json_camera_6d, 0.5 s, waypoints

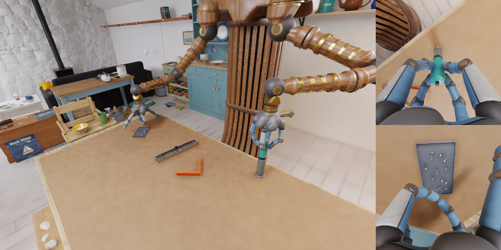R -363 -13 1473, 4 85 53, -58 -41 71, 4, tips 0 -12 163, 146 0 157, 0 12 163, -146 0 158. L 369 93 880, 7 87 49, 82 23 -52, 30, tips 0 22 178, 24 0 178, 1 -27 178, -25 0 178. Base. Camera 737, -7 -87 -49
{"right": {"position": [-0.363, -0.013, 1.473], "rotation": [-0.816, 0.333, -0.473, -0.577, -0.412, 0.705], "gripper": 0.004, "thumb": [0.000, -0.012, 0.163], "index": [0.146, 0.000, 0.157], "middle": [0.000, 0.012, 0.163], "ring": [-0.146, 0.000, 0.158]}, "left": {"position": [0.369, 0.093, 0.880], "rotation": [0.567, -0.435, 0.699, 0.821, 0.227, -0.524], "gripper": 0.030, "thumb": [0.000, 0.022, 0.178], "index": [0.024, 0.000, 0.178], "middle": [0.001, -0.027, 0.178], "ring": [-0.025, 0.000, 0.178]}, "base": [0.000, 0.000, 0.000]}

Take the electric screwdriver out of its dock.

{"right": {"position": [-0.363, -0.012, 1.474], "rotation": [-0.816, 0.333, -0.473, -0.577, -0.411, 0.706], "gripper": 0.004, "thumb": [0.000, -0.011, 0.163], "index": [0.146, 0.000, 0.158], "middle": [0.000, 0.012, 0.163], "ring": [-0.146, 0.000, 0.158]}, "left": {"position": [0.368, 0.080, 0.872], "rotation": [0.567, -0.436, 0.699, 0.821, 0.227, -0.524], "gripper": 0.015, "thumb": [0.000, -0.008, 0.158], "index": [-0.016, 0.001, 0.149], "middle": [0.000, 0.017, 0.146], "ring": [0.017, -0.003, 0.147]}, "base": [0.000, 0.000, 0.000]}
